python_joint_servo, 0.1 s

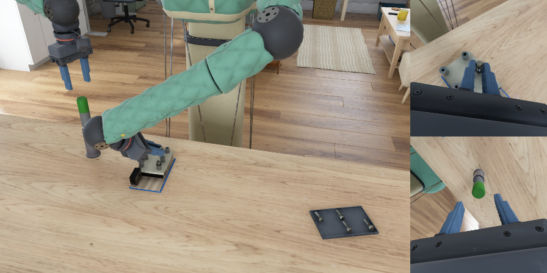R joints 84 63 -105 131 -106 77 0, 557 -268 265, 0 0 -100, 94 -34 0, 56. L joints 72 9 -114 80 106 -103 23, 586 -20 81, -62 49 -61, 71 68 -17, 13. Torso joints 854. Base. Camera 1413 334 721, -81 -21 -55, -24 97 0
right.servo_j([1.461, 1.096, -1.826, 2.278, -1.851, 1.338, 0.001])
right.gripper.move(0.056)
left.servo_j([1.260, 0.162, -1.993, 1.389, 1.851, -1.806, 0.397])
left.gripper.move(0.013)
torso.move(0.854)
base.move(0.000, 0.000, 0.000)

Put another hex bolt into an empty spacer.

left.servo_j([1.260, 0.164, -1.994, 1.389, 1.850, -1.806, 0.395])
left.gripper.move(0.009)
